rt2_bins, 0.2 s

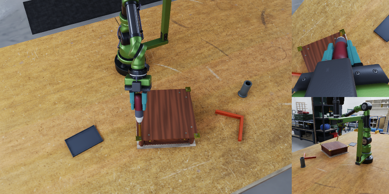R 415 -126 239, 47 -19 -86, -51 -85 -9, 33. Camera 943 -341 1097, -53 24 -81, 41 91 1

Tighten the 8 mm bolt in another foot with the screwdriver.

0 111 132 138 137 139 116 193
